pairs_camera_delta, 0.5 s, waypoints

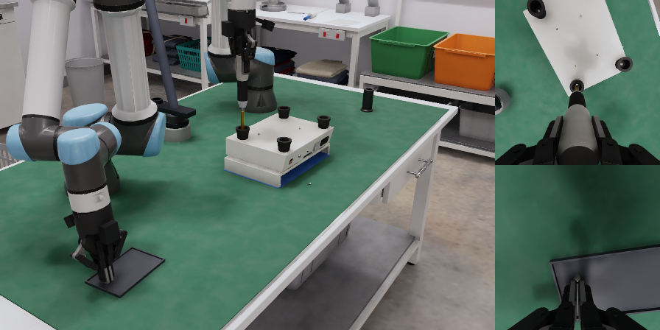R -293 218 1114, 10 93 34, 63 -32 71, 2. L -15 -278 1487, 0 91 42, 46 37 -81, 34. Camera 704, 1 -90 -43

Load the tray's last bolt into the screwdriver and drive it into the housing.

R: position x=+0 y=+2 z=+1 rotation rx=+0.1 ry=+0.0 rz=+0.0 grip=-2 | L: position x=+1 y=-3 z=-1 rotation rx=+0.1 ry=+0.0 rz=+0.0 grip=-10
